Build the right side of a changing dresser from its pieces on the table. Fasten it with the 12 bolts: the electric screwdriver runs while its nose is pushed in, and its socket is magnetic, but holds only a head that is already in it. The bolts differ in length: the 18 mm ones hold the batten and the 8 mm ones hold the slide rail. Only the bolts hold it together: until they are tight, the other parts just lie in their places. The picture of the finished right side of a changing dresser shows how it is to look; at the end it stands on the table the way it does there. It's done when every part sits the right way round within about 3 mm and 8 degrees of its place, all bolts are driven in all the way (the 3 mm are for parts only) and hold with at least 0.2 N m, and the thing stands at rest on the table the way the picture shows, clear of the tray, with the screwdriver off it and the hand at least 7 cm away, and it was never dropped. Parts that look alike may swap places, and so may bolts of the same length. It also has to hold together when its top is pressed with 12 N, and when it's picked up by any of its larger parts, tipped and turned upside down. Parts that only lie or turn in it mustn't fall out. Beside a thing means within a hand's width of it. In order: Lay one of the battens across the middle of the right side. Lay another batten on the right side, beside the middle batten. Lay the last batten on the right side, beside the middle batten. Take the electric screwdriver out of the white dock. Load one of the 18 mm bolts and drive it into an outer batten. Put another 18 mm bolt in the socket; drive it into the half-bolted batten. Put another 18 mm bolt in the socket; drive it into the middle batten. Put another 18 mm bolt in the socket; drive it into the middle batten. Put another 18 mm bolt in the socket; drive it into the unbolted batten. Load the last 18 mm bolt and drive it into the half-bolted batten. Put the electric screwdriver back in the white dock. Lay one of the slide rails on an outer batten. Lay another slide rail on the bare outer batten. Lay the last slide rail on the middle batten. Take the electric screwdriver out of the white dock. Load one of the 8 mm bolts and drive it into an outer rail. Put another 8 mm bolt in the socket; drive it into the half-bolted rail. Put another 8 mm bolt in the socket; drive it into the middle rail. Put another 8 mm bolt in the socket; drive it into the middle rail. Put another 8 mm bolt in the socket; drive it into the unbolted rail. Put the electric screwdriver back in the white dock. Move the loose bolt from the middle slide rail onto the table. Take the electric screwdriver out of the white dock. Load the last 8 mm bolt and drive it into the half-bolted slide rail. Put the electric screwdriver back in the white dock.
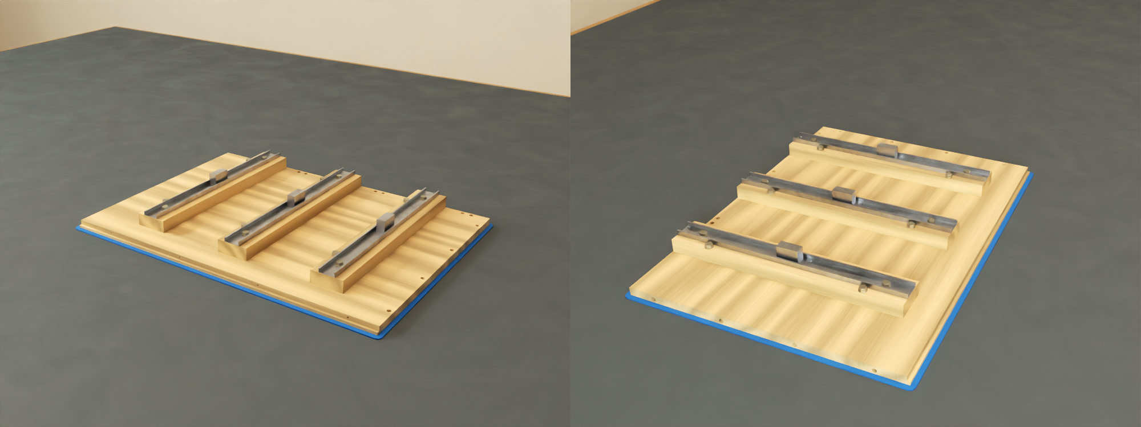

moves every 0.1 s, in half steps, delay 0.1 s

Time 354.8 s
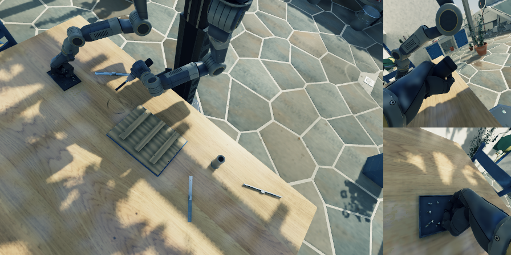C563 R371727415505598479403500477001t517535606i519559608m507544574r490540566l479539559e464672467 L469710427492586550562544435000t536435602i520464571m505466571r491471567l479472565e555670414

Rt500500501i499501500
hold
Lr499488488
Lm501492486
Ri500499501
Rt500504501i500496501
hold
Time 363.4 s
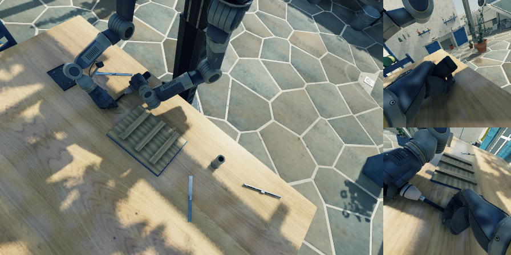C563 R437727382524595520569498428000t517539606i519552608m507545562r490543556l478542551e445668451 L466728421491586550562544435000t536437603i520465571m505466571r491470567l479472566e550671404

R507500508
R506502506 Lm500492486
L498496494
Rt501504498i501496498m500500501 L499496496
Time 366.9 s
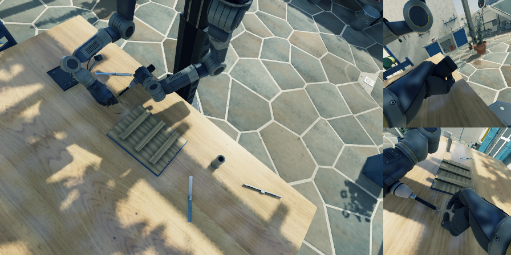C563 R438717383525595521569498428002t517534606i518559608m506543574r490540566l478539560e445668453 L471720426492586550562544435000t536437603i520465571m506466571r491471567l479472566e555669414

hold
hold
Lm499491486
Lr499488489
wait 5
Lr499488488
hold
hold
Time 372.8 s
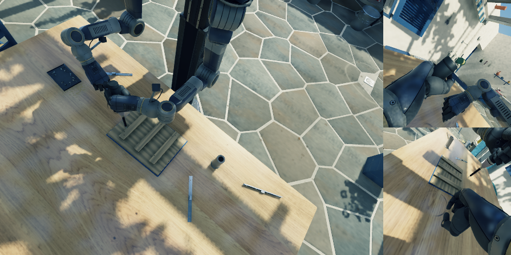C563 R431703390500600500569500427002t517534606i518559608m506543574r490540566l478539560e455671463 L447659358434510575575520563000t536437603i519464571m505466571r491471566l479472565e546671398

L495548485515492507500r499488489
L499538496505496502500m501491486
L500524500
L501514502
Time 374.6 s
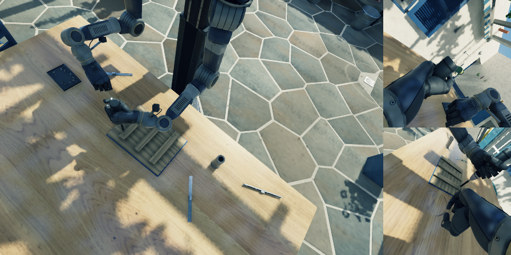C563 R431703390500600500569500427002t517534606i518559608m506543574r490540566l478539560e455671463 L445672353429493571569514571000t536437603i520464571m505466571r491471566l479472565e546671396

hold
hold
hold
hold
Lm500491486
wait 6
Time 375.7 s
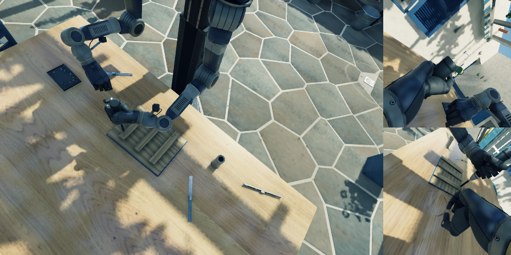C563 R431703390500600500569500427002t517534606i518559608m506543574r490540566l478539560e455671463 L445672353429493571569514571000t536437603i520464571m505466571r491471566l479472565e546671396

Lm501491486
hold
hold
hold
Lr498487490
hold
Lm500491486
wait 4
Lr498488489
hold
Lm499491486
Lr499488489
hold
hold
hold
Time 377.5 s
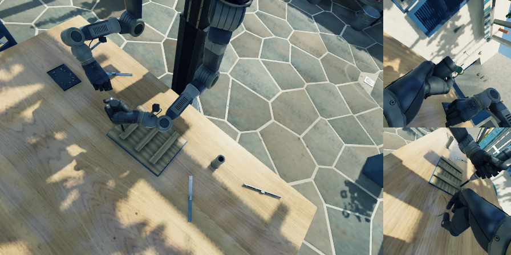C563 R431703390500600500569500427002t517534606i518559608m506543574r490540566l478539560e455671463 L445672353429493571569514571000t536437603i520464571m505466571r491470567l479472565e546671396

hold
hold
Lm500491486
hold
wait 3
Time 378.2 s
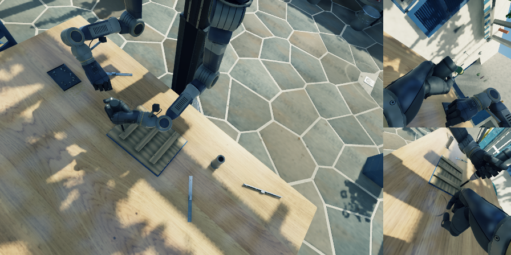C563 R431703390500600500569500427002t517534606i518559608m506543574r490540566l478539560e455671463 L445672353429493571569514571000t536437603i520464571m505466571r491470567l479472565e546671396

hold
hold
Lm501491486
hold
Li501491486
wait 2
L503498503
L503500503
L501502504m500491486
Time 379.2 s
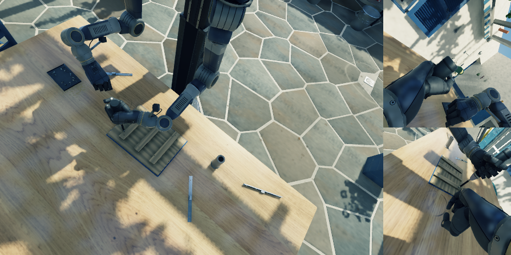C563 R431703390500600500569500427002t517534606i518559608m506543574r490540566l478539560e455671463 L445672353429493571569514571000t536437603i519464571m506466571r491470567l479472565e546671396

L501504504
L501506502
L501506502
L501504502i502492485
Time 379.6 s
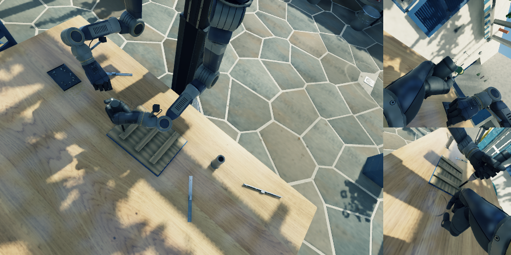C563 R431703390500600500569500427002t517534606i518559608m506543574r490540566l478539560e455671463 L445673353429493571569514571000t536437603i519464571m506466571r491470567l479472565e546671396

L501506502
L501506502499500498500r499488488
hold
Lm499491486
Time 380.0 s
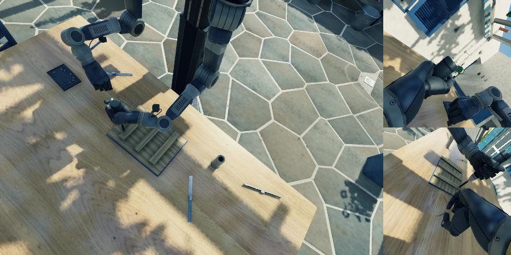C563 R431703390500600500569500427002t517534606i518559608m506543574r490540566l478539560e455671463 L445674354429494571569514571000t536437603i520464571m506466571r491471566l479472565e546671396

L503506501
Lr498488489
L502506499
L502500499
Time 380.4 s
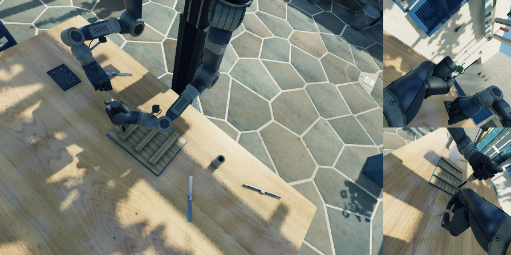C563 R430703390500600500569500427002t517534606i518559608m506543574r490540566l478539560e455671463 L445675353429494571569514571000t536437603i520464571m505466571r491471566l479472565e546671396

Li501492485
hold
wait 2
Lm500491486
L501500502
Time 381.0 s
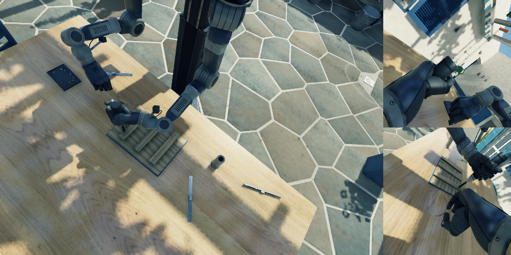C563 R431703390500600500569500427002t517534606i518559608m506543574r490540566l478539560e455671463 L445675353429493571569514571000t536437603i519464571m505466571r491471566l479472565e546671396

L503502501
L503504501l498488481
L501506502
L501508502m501491486
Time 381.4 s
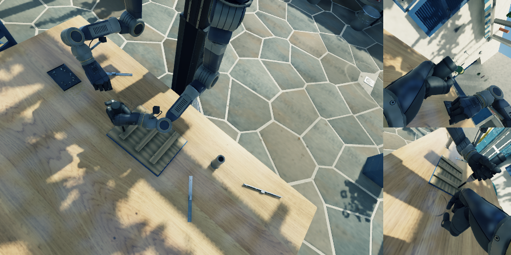C563 R431703390500600500569500427002t517534606i518559608m506543574r490540566l478539560e455671463 L445676353430493571569514571000t536437603i519464571m505466571r491471566l478472565e546671396

L501510502i502492485l499488481
L501510502
hold
hold
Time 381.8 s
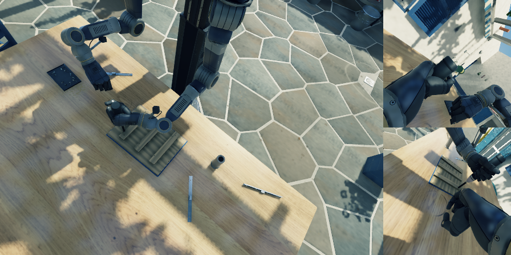C563 R431703390500600500569500427002t517534606i518559608m506543574r490540566l478539560e455671463 L445677353429494571570514570000t536437603i520464571m506466571r491471567l479472566e546671395

hold
Ll499488480
L502506499m500492486
hold
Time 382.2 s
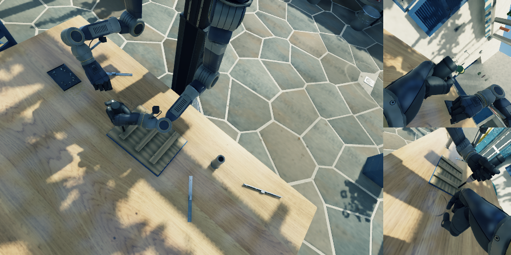C563 R431703390500600500569500427002t517534606i518559608m506543574r490540566l478539560e455671463 L445677353429494571570514570000t536437603i520464571m506466571r491471567l479472565e546671395

Lm499491486
L503508501
hold
hold
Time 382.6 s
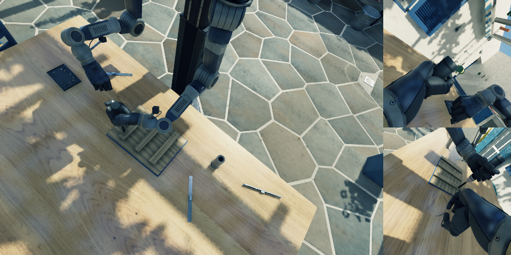C563 R431703390500600500569500427002t517534606i518559608m506543574r490540566l478539560e455671463 L445677353429494571569514571000t536437603i520464571m505466571r491471567l479472565e546671395

hold
Ll500488480
hold
Li501492484
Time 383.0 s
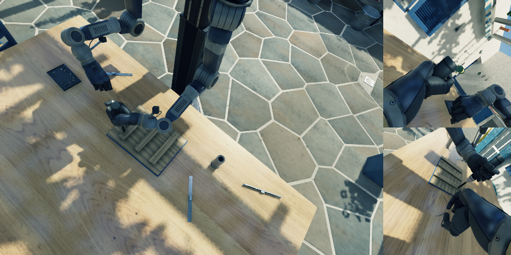C563 R431703390500600500569500427002t517534606i518559608m506543574r490540566l478539560e455671463 L445677353429494571570514570000t536437603i520464571m505466571r491471567l479472565e546671395

hold
L504508499l499488480
hold
hold
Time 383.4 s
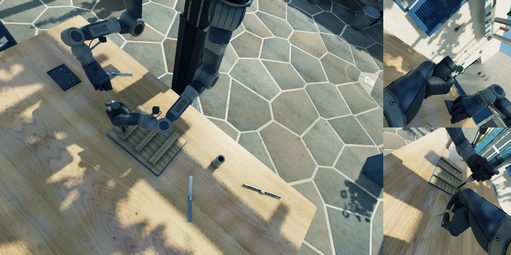C563 R431703390500600500569500427002t517534606i518559608m506543574r490540566l478539560e455671463 L445677353430494571570514570000t536437603i520464571m505466571r491471566l479472565e546671395

hold
hold
hold
hold
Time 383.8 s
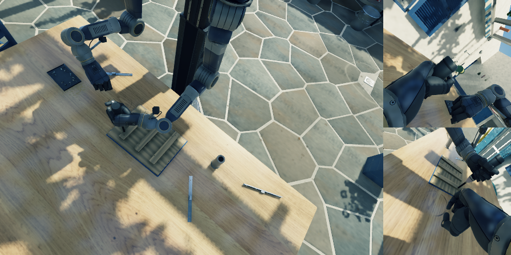C563 R431703390500600500569500427002t517534606i518559608m506543574r490540566l478539560e455671463 L445677353430494571570514570000t536437603i520464571m505466571r491471566l479472565e546671395

L503508501
Lm500491486
hold
hold
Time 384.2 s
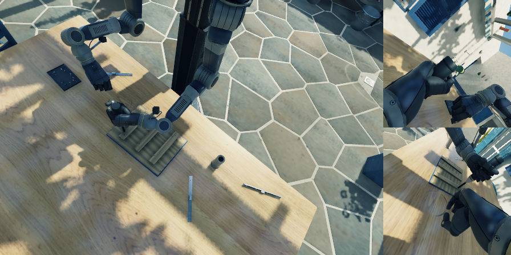C563 R431703390500600500569500427002t517534606i518559608m506543574r490540566l478539560e455671463 L445678353429494571570514570000t536437603i520464571m505466571r491471566l479472565e546671395

hold
hold
hold
Lr499487489
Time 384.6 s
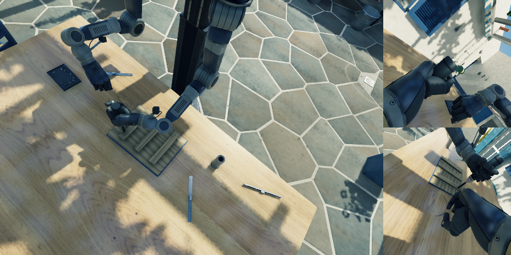C563 R431703390500600500569500427002t517534606i518559608m506543574r490540566l478539560e455671463 L445678353430494571570514570000t536437603i520464571m505466571r491471566l479472565e546671395

hold
L502508499
hold
hold
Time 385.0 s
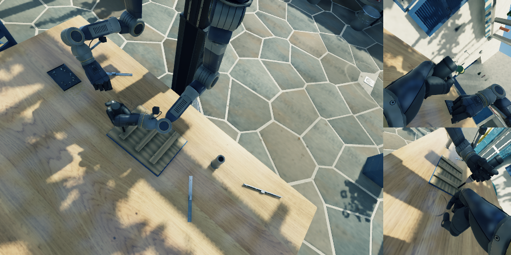C563 R431703390500600500569500427002t517534606i518559608m506543574r490540566l478539560e455671463 L445678353430494571570514570000t536437603i520464571m505466571r492470567l479472565e546671395

hold
hold
hold
L503508501
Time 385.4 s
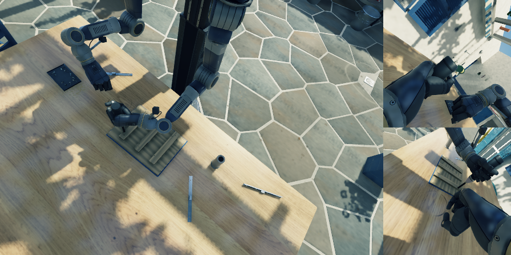C563 R431703390500600500569500427002t517534606i518559608m506543574r490540566l478539560e455671463 L445678353429494571570514570000t536437603i520464571m505466571r492470567l479472565e546671395

Li502492485
Ll498488481
Lr498488489
hold
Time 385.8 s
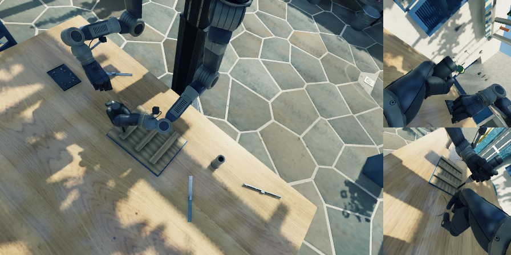C563 R431703390500600500569500427002t517534606i518559608m506543574r490540566l478539560e455671463 L445678353429494571570514570000t536437603i520464571m505466571r492470567l479472566e546671395

hold
hold
L504508501l499488480
hold
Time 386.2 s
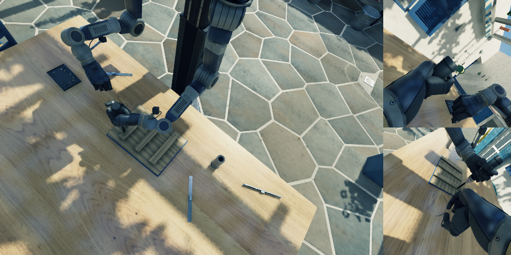C563 R431703390500600500569500427002t517534606i518559608m506543574r490540566l478539560e455671463 L445678353429494571570514570000t536437603i520464571m505466571r491470567l479472566e546671395

hold
L502506499
hold
hold
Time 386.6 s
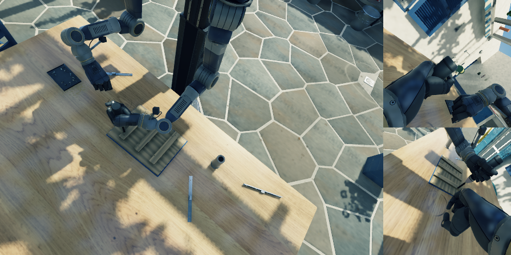C563 R431703390500600500569500427002t517534606i518559608m506543574r490540566l478539560e455671463 L445678353430494571570514570000t536437603i520464571m505466571r491470567l479472565e546671395

hold
hold
Li501492485
Ll500488480
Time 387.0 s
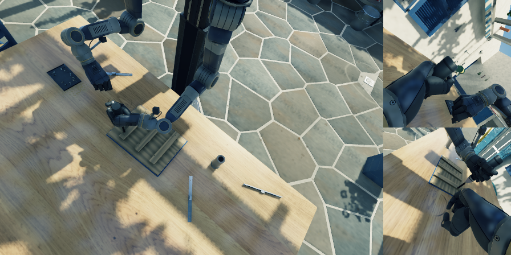C563 R431703390500600500569500427002t517534606i518559608m506543574r490540566l478539560e455671463 L445678353429494571569514571000t536437603i520464571m505466571r491470567l479472565e546671395

hold
hold
Ll499488480
hold
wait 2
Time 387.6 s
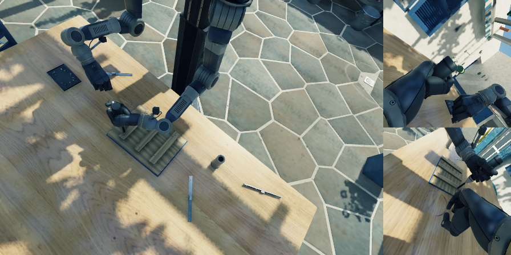C563 R431703390500600500569500427002t517534606i518559608m506543574r490540566l478539560e455671463 L445678353430494571570514570000t536437603i520464571m505466571r491470567l479472565e546671395

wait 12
Lm501492486
hold
hold
hold
Lm500492486
hold
hold
hold
hold
hold
Lm499492486
hold
hold
hold
hold
hold
hold
Ll498488480
Lr499488488
hold
hold
Lm500492486
Ll499488480
hold
hold
Lr498488489
hold
Li502492484
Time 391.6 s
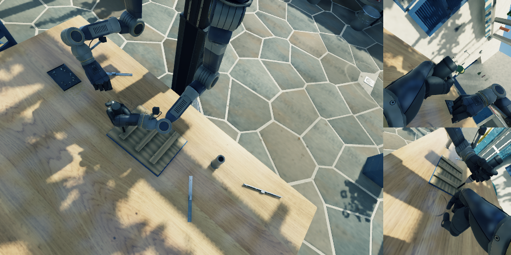C563 R431703390500600500569500427002t517534606i518559608m506543574r490540566l478539560e455671463 L445678353430494571570514570000t536437603i520464571m505466571r491471566l479472565e546671395

hold
Ll500488480
hold
hold
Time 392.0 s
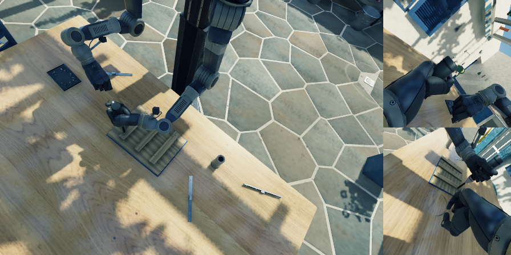C563 R431703390500600500569500427002t517534606i518559608m506543574r490540566l478539560e455671463 L445678353430494571570514570000t536437603i520464571m505466571r491471566l479472565e546671395

hold
Ll499488480
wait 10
Lr499487490
Li501492485
hold
hold
hold
Lm501492486
Lr498488489
hold
hold
hold
Lm500492486
hold
hold
hold
Lm499492486
hold
hold
hold
hold
Ll498488481
hold
hold
hold
Ll499488480
hold
Lm500492486
hold
hold
hold
hold
hold
Ll500488480
hold
hold
hold
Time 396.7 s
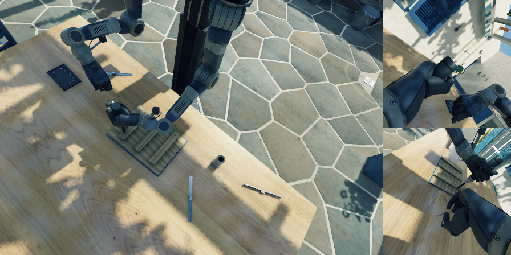C563 R431703390500600500569500427002t517534606i518559608m506543574r490540566l478539560e455671463 L445678353430494571570514570000t536437603i520464571m505466571r491470567l479472566e546671395

Ll499488480
hold
hold
hold
hold
hold
hold
hold
Lm501492486
hold
Li502492484
hold
Lr499488489
Lm500492486
hold
hold
hold
Lm499492486
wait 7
Lr498488489
Li501492485
hold
hold
hold
hold
hold
Lm500492486l498488480
hold
hold
hold
Ll499488480
hold
